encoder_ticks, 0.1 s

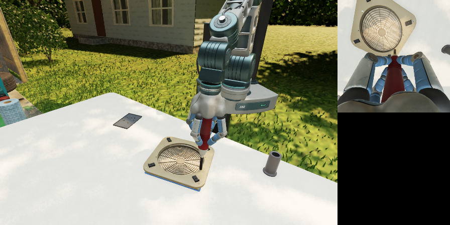R joints 33 11 6 127 1 45 -84, 420 -302 172, 2 -4 -100, 77 64 -1, 27, tips 0 -21 156, 24 0 156, 0 25 156, -23 0 157. Torso joints 594. Base. Camera 879 -498 523, -87 15 -47, 17 98 0
2418,2169,2112,3497,2059,2556,1097,27,0,-21,156,24,0,156,0,25,156,-23,0,157,594,0,0,2048

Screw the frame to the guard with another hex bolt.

2420,2169,2111,3496,2058,2558,1096,12,1,0,145,-15,-1,129,5,-11,133,15,-1,130,594,0,0,2048
